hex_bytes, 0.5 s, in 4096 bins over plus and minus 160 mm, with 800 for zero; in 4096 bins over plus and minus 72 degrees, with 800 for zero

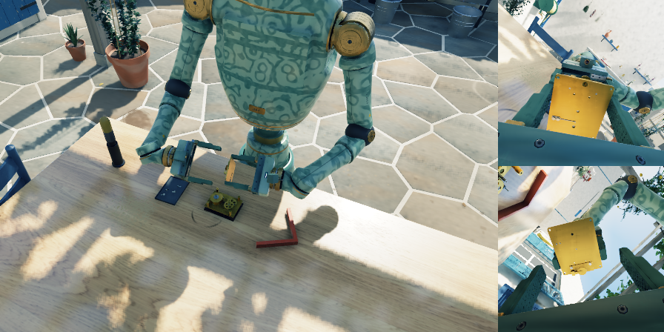R -87 796 760, 97 0 -25, 21 -50 84, 100. L -26 785 730, -97 2 24, 20 -50 85, 73. Base. Camera 983, 2 72 69, 100 -3 0

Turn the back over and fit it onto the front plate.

7FE80980180080080017783D83E8AD7F680E7FA6E3800800800
